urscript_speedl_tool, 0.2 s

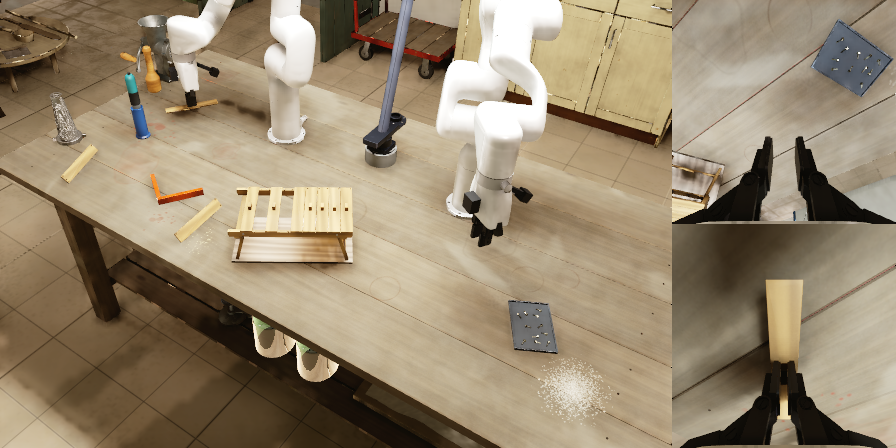R -492 1059 1879, -1 100 0, 39 0 -92, 7. L 334 926 1044, 0 100 0, 36 0 -93, 24. Camera 1126, 0 65 76, 100 0 0

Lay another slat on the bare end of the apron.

speedl(in_tool([-0.062, 0.180, -0.061, -0.01, 0.02, -1.27]), a=5) # right
rq_move(255) # right
speedl(in_tool([0.000, 0.000, 0.000, 0.00, 0.00, 0.00]), a=5) # left
rq_move(187) # left
